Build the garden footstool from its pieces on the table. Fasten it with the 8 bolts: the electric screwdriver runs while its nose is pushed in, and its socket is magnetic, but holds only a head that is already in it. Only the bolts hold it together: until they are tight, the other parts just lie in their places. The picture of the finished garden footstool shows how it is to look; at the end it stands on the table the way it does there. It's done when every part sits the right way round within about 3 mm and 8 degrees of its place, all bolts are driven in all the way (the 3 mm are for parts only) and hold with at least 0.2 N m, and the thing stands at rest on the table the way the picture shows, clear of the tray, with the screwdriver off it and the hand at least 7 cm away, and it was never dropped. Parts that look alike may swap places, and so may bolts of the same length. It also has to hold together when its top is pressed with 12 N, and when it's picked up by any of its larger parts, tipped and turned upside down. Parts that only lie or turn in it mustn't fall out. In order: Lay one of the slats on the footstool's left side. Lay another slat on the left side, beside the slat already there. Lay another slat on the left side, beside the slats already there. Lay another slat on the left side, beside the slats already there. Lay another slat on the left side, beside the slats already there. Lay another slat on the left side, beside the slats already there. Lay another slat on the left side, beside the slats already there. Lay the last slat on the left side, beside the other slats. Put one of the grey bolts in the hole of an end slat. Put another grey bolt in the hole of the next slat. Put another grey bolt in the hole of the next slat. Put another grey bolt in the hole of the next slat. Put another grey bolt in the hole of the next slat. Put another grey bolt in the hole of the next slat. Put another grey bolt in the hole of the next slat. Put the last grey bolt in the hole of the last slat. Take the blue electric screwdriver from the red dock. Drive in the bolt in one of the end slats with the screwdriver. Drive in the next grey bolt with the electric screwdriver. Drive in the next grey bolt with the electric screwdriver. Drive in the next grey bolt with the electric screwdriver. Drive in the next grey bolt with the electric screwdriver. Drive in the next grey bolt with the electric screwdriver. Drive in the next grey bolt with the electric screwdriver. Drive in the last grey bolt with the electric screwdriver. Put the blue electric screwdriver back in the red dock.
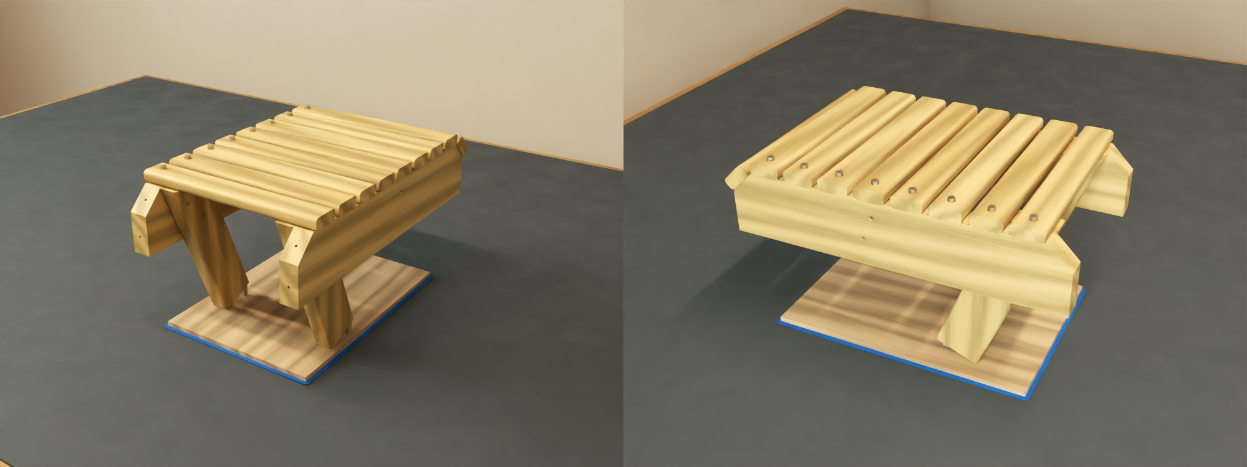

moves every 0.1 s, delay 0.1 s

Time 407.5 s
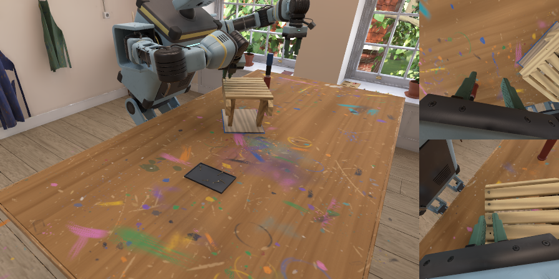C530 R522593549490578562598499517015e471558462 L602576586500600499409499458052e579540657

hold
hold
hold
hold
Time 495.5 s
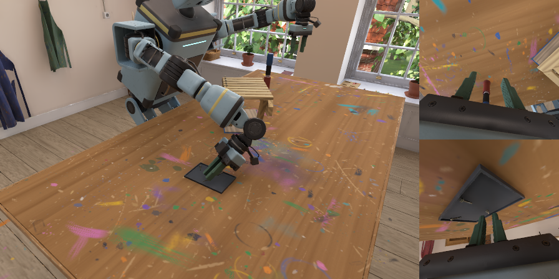C530 R501638421433571477533500406014e476566466 L614576602500600499409499458052e577543666

R500505499
R500505499
R500504500
R500503500
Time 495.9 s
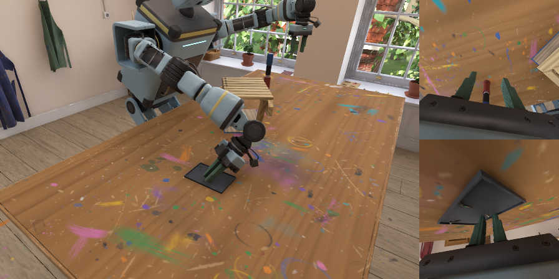C530 R501640421433571477533500406014e476568466 L614576602500600499409499458052e577543666

R499504500
R499504500
R500500500
hold
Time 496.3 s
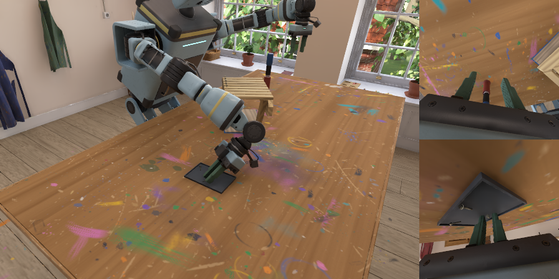C530 R501640421433571476533500406014e477568467 L613576602500600499409499458052e577543666

hold
hold
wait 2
R499500500500500500486
hold
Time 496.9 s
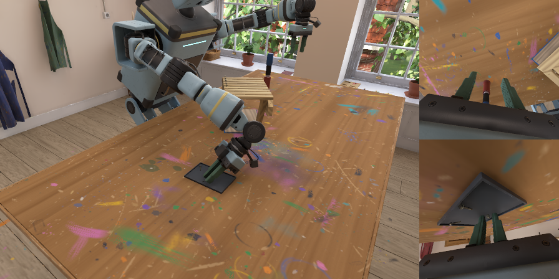C530 R501641421433571477533500406014e476568466 L614576602500600499409499458052e577543666

hold
hold
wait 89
R500498501
R501490504501500500500
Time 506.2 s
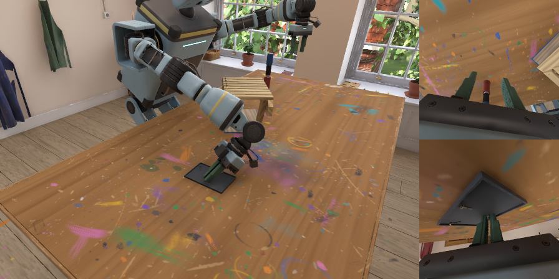C530 R501640421433571476533500406006e476568466 L614576602500600499409499458052e577543666

R502481509503499499500
R504474519509498497500
R505470529514496496500
R506468536518494495500
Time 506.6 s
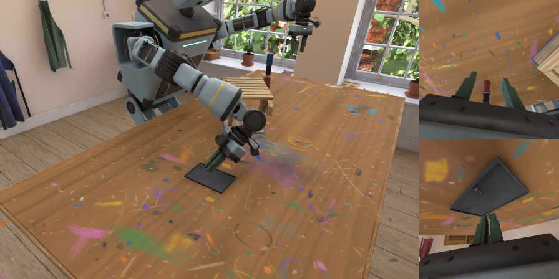C530 R503630429437576483537510408006e470558462 L614576602500600499409499458052e577543666

R507466539520493494500
R508466540522492492500
R509467542523492491500
R508468543523491490500
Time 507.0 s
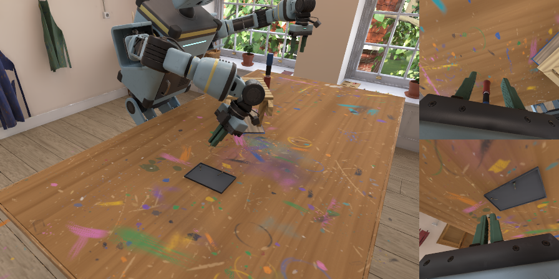C530 R506615446447585501550532420006e462548458 L614576602500600499409499458052e577543666

R508470544523489488500
R508471545523489486500
R509473545523489485500
R511476546521488483500e484495496
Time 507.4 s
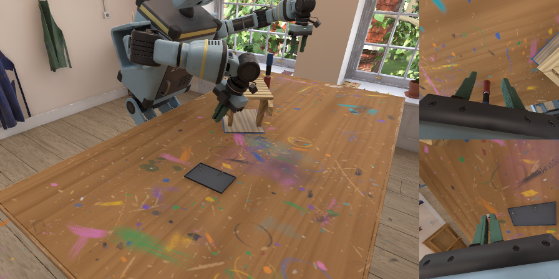C530 R509602466463590522570543442006e453545455 L613576602500600499409499458052e577543666

R511479548520488482500
R511481550519488482500
R512484551518489481500
R513488552516490481500
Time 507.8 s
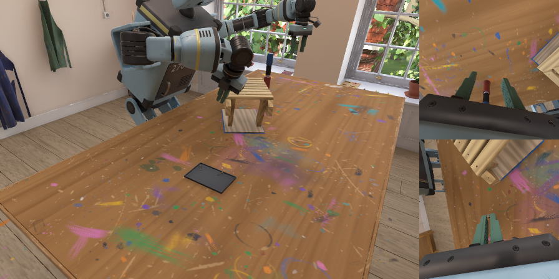C530 R514594487482589542589533468006e448545454 L614576602500600499409499458052e577543666

R513491552515490481500
R512494552513490481500
R511497549511492482500
R510500544509494485500e502507500
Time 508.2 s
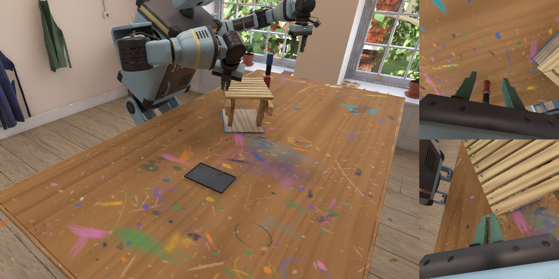C530 R519591509498583556598512485006e447549453 L614576602500600499409499458052e577543666

R508503537507496488500 Le500499500
R507505527504497492500e505505501
R504508519503499496500 Le501504499
R504504511e504500501
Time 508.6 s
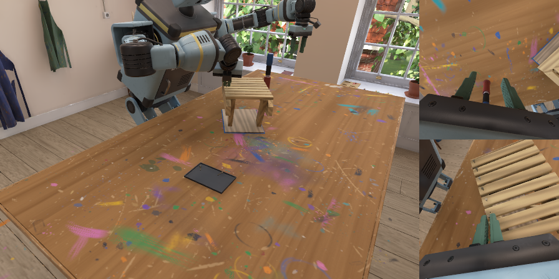C530 R522592521506578562600499490006e449551453 L614575602500600499409500458052e577541666

R500509507
R501503503
R500506501
hold
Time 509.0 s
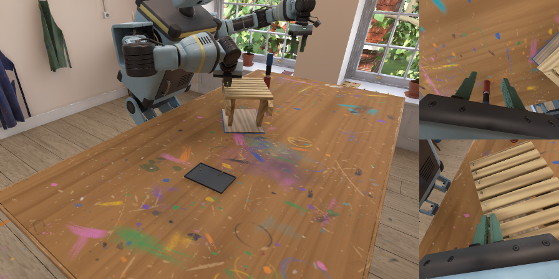C530 R522595523506578562600500490006e450552453 L614575602500600499409499458052e577543666

hold
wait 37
R500501500
R500502499
R500503499
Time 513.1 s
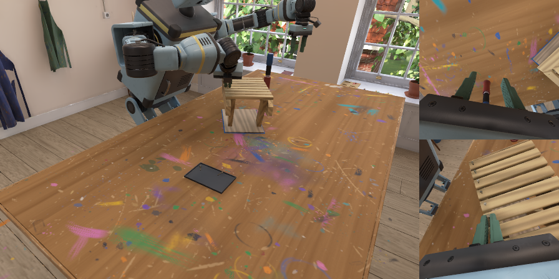C530 R522595523506578562600500490006e450553453 L614576602500600499409499458052e577543666

R500502500
R500502501
hold
R500502500
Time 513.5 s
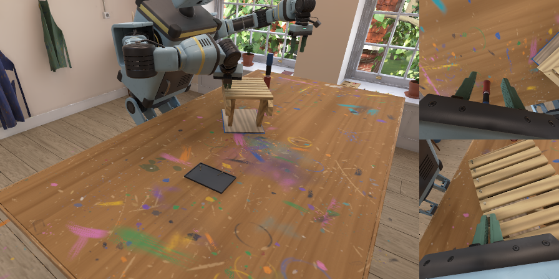C530 R522596523506578562600500490006e450553453 L614576602500600499409499458052e577543666

hold
R500502500
R500502500
R500502500
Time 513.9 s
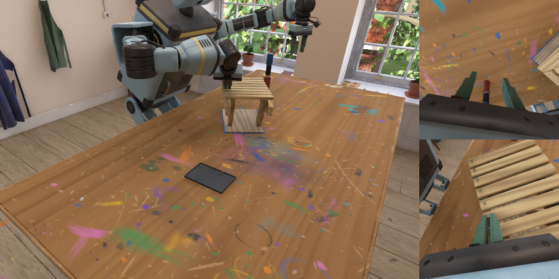C530 R522597523506578562600500490006e450553453 L614576602500600499409499458052e577543666

R500502500
R500502500
hold
R500501500
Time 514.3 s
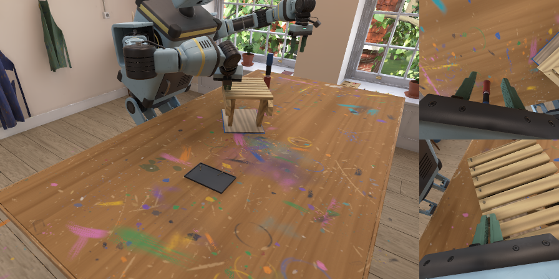C530 R522598523506578562600500490006e450554453 L614576602500600499409499458052e577543666

hold
hold
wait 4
R500500500500500500514
R500500500500500500509
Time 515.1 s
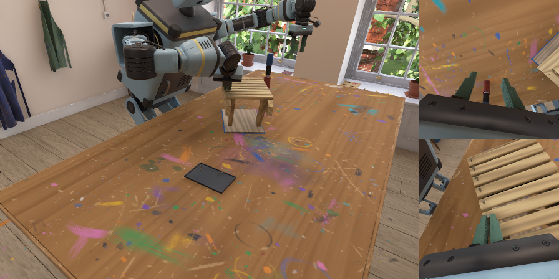C530 R522598523506578562600500490008e450554453 L614576602500600499409499458052e577543666

hold
hold
R500499500
R500497500
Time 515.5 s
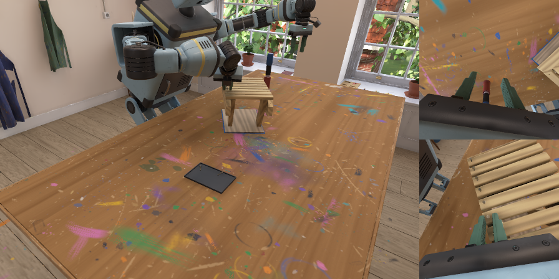C530 R522598523506578562600500490015e450554453 L614576602500600499409499458052e577543666

R499495500
R499493500
R500492500
R501491500
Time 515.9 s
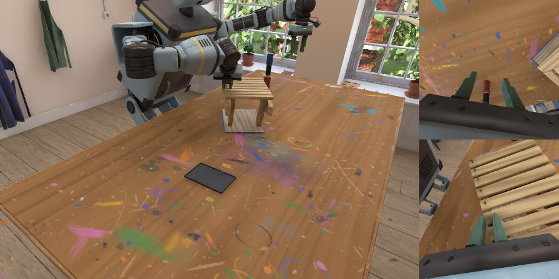C530 R521596523506578562600500490015e450553453 L614576602500600499409499458052e577543666

R501492500
hold
hold
hold
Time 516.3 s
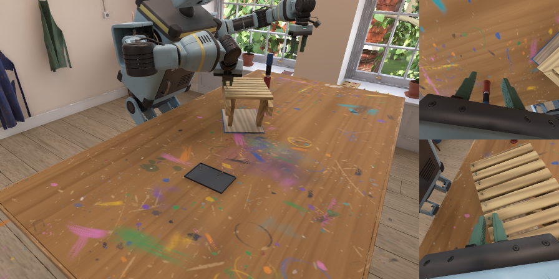C530 R522593523506578562600500490015e450552453 L614576602500600499409499458052e577543666

hold
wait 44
R498496494
R496492486499500500529
R493492475497499500500
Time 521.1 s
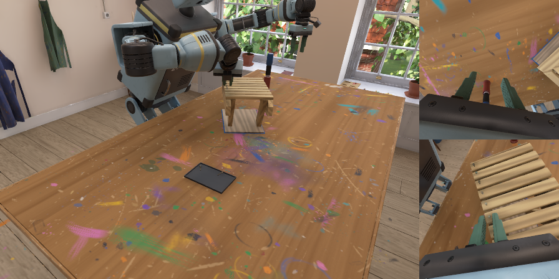C530 R521591520506578562600500490024e448551453 L614576602500600499409499458052e577543666

R489496464495498500500
R486499455492498499500
R484500451491498499500
R484504449490497499500
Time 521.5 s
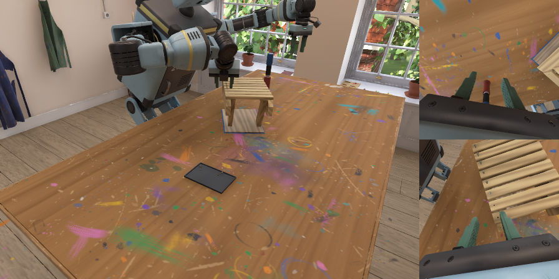C530 R515590502506584553600497493044e439550451 L614576602500600499409499458052e577543666

R484509448489497500500e479497498
R485514450488497500500
R486518452488497500500
R486524454488496500500
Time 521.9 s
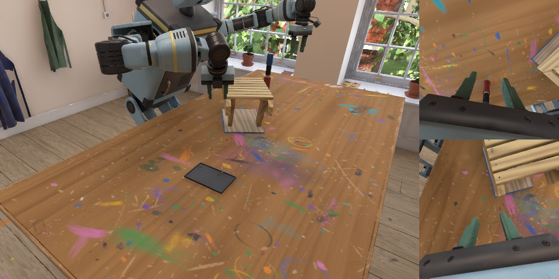C530 R509596480505592539600496498044e430550450 L614576602500600499409499458052e577542666

R486528455488496500500
R487530456488497500500
R488531458488497500500
R489531460488496500500e493504500
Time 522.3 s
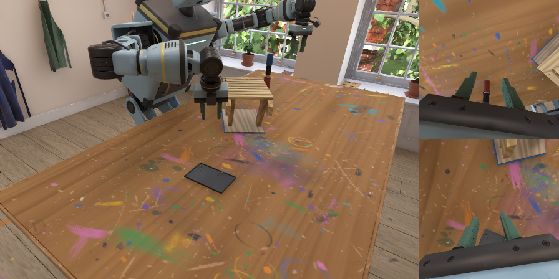C530 R503609461503597522600496504044e425554450 L614576602500600499409499458052e577542666

R489533462488496501500
R488533463489497501500
R488535464490497501500
R490534468492498500500
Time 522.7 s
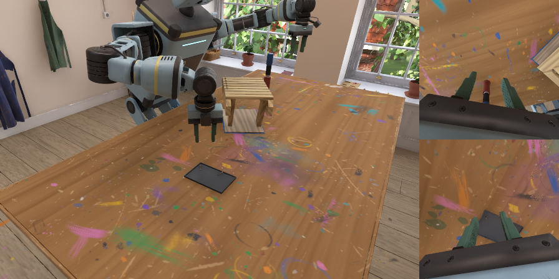C530 R498623444501600507599498510044e422557450 L614576602500600499409499458052e577542666

R492532474494498500500
R495527482496499500500
R498521489
R500512495499500500500
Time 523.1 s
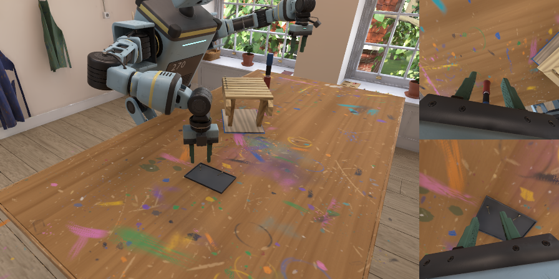C530 R496635436501600501599499512044e423561450 L614576602500600499409499458052e577542666

R500504498
hold
hold
hold
hold
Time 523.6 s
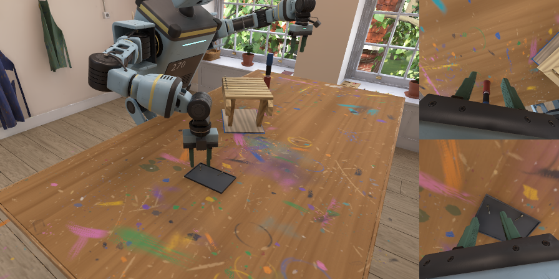C530 R496636435501600500599499512044e423562450 L614576602500600499409499458052e577542666

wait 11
R500500500500500500465
hold
hold
hold
hold
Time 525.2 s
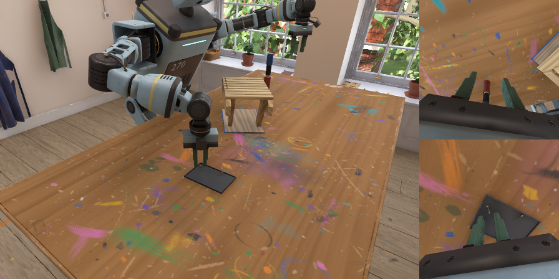C530 R496636435501600500599499512009e423562450 L614576602500600499409499458052e577542666

hold
R501501501500501500500
R501503502500504500500
R501505502500506500500
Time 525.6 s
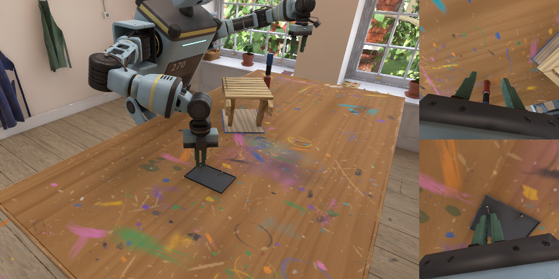C530 R496637436501600500600499509009e423562450 L614576602500600499409499458052e577542666

R500506501
R500506500
R500505500
R500504500
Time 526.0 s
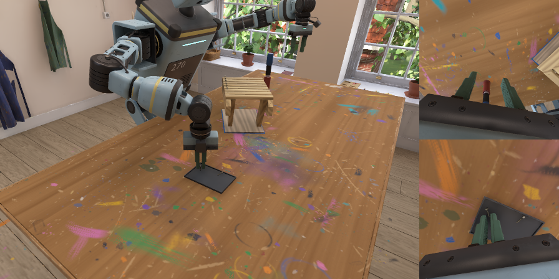C530 R496639436501600500600499506009e423563450 L614576602500600499409499458052e577542666

R500504500
R500505500
R500504499
R500503499
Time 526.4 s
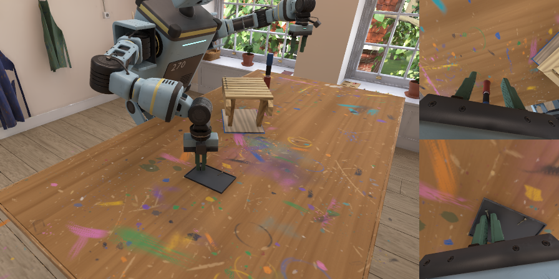C530 R496641436501600500600499506009e424564450 L614576602500600499409499458052e577542666

R500503500
R500504500
R500504500
R500500500
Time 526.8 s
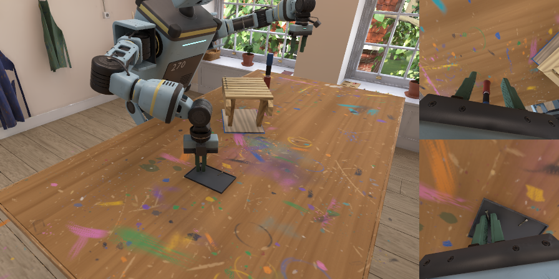C530 R496642436501600500600499506009e424564450 L613576602500600499409499458052e577542666

hold
hold
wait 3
R500500500500500500492
hold
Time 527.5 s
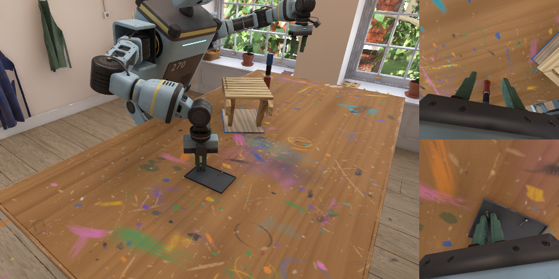C530 R496642436501600500600499506007e424564450 L614576602500600499409499458052e577542666

hold
hold
hold
hold
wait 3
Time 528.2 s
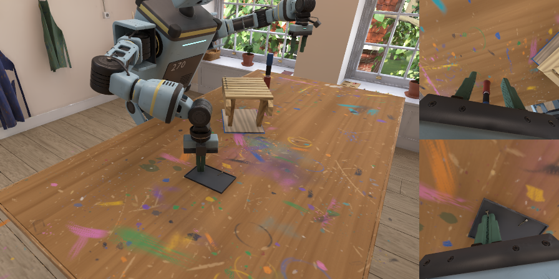C530 R496642436501600500600499506002e424564450 L614576602500600499409499458052e577542666

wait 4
R500498499
R500496499
R499495500500501500500
R500495500500500500500
R503496497500496500500
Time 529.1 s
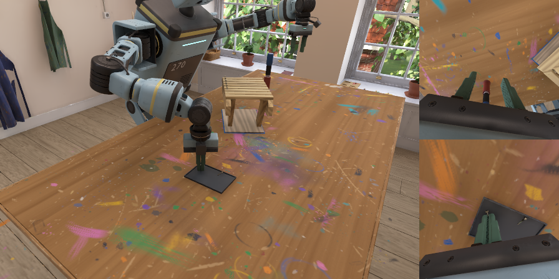C530 R496641436501600500600499505002e424563450 L614576602500600499409499458052e577542666

R506499496499494500500
R505503497499496500500
R502505499
R500504500
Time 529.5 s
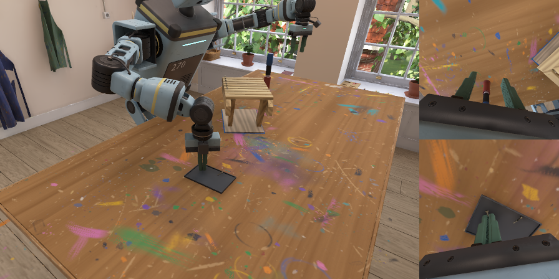C530 R498641435501600499599499512002e426564450 L614576602500600499409499458052e577542666

R500503500
hold
R500501501
R500501501
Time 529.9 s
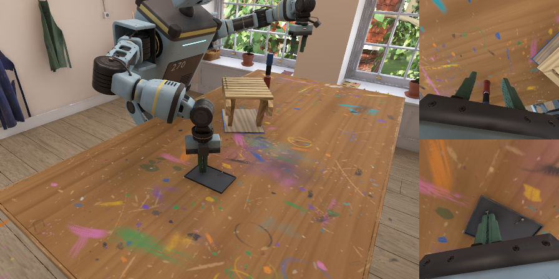C530 R498642435501600499599499512002e426564450 L614576602500600499409499458052e577542666

R500501500500500500514
R500500499500500500508
R500500500
hold
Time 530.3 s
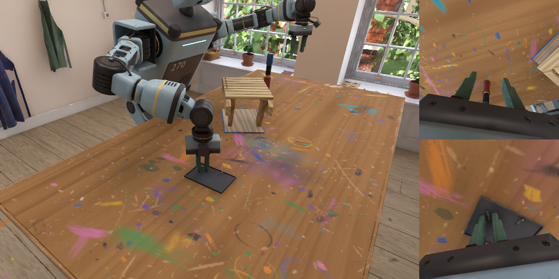C530 R498642435501600499599499512010e426564450 L614576602500600499409499458052e577542666

hold
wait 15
R500496500499500499500
R500489501496500499500
R500485501487500499500
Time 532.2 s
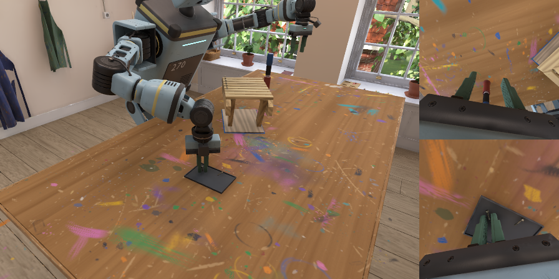C530 R498641435502600498599499511010e424563450 L614576602500600499409499458052e577542666

R499487500476500498500
R499490500470500497520
R501490501468500496500
R501492502468500496500
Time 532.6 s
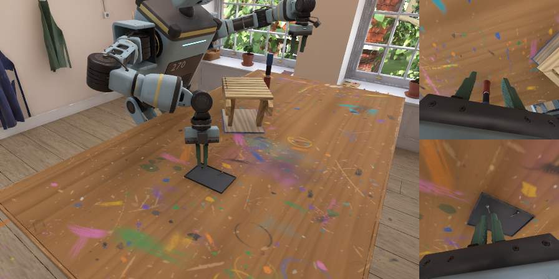C530 R498635435505593463599499512020e422562450 L613576602500600499409499458052e577542666

R500494505469500497500e514506500
R500500506476500498500
R501509505
R500513503497500500500
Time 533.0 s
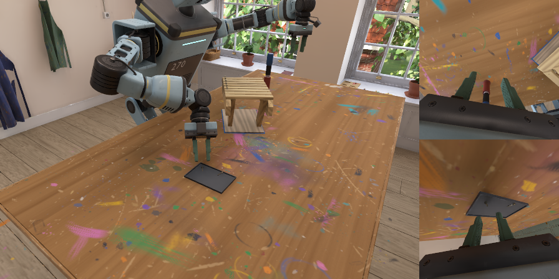C530 R498634437509571430599500512030e427565451 L614576602500600499409499458052e577542666

hold
hold
hold
hold
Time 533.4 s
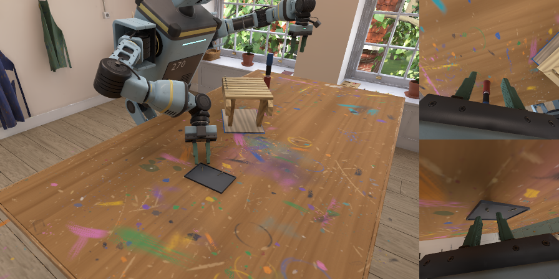C530 R498637438509571430599500512030e427566451 L614576602500600499409499458052e577542666

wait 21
R500500500500500500484
hold
hold
hold
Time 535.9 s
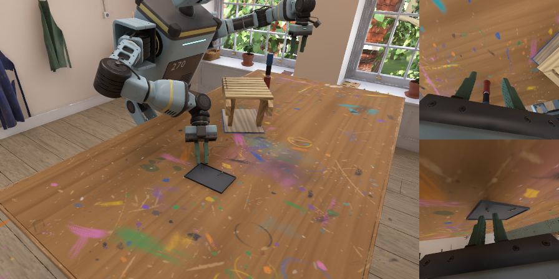C530 R498637438509571430599500512014e427566451 L614576602500600499409499458052e577542666

hold
R499501500
R499503499
R499504499
R500504500
R500505500
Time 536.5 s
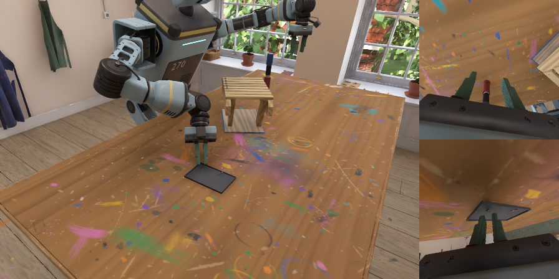C530 R497638437509571430599500512014e427567451 L614576602500600499409499458052e577542666

R500505500
R500504500
R500504500
R500504500
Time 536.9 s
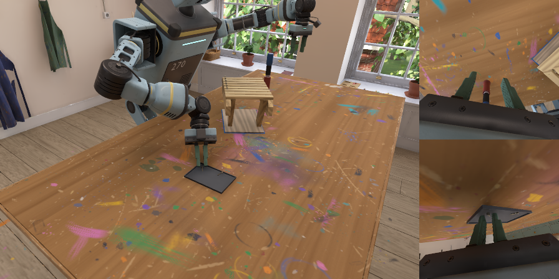C530 R497640437509571430599500512014e428568451 L614576602500600499409499458052e577542666

R500503500
R500503500
R500500500
hold
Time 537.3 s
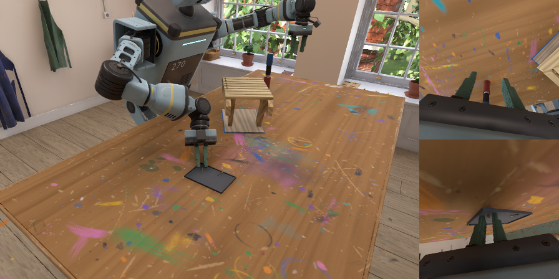C530 R497640438509570430599500512014e428568451 L613576602500600499409499458052e577542666

hold
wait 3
R500500500500500500486
hold
hold
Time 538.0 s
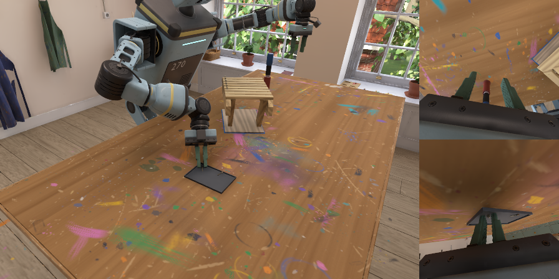C530 R497640438509571430599500512007e428568451 L614576602500600499409499458052e577542666

hold
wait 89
R500494502501500499500
R501485505502500499500
R504475512506501499500
